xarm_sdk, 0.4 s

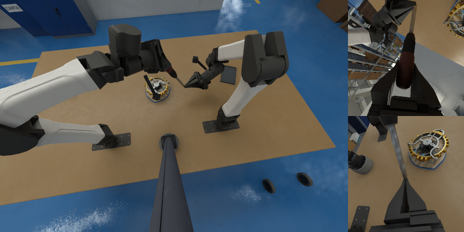R 276 -133 106, -18 79 -59, 98 15 -10, 1. L 276 -34 258, 64 -66 -39, 50 75 -44, 34. Camera -103 -9 621, 38 -6 -92, -15 -99 0
right.set_servo_cartesian([275.8, -133.2, 105.7, -170.4, -53.3, 90.8])
right.set_gripper_position(16)
left.set_servo_cartesian([275.6, -33.5, 258.1, -131.3, 54.2, -171.2])
left.set_gripper_position(389)

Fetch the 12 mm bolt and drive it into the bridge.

right.set_servo_cartesian([275.9, -133.5, 105.3, -170.4, -53.4, 90.7])
right.set_gripper_position(209)
left.set_servo_cartesian([275.6, -33.5, 258.2, -131.3, 54.1, -171.2])
left.set_gripper_position(276)
